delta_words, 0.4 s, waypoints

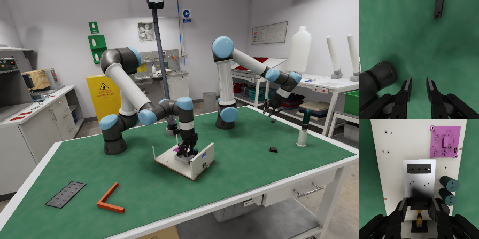R 7 519 791, 1 100 0, 65 -1 76, 47. L 590 469 1141, -39 89 23, 63 44 -64, 30. Camera 1360, -3 38 92, 100 8 0

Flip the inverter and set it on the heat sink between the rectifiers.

R down 8 away 1 tipaway 0 close 10 L right 68 down 22 away 68 tipnear 9 cw 3 tipright 14
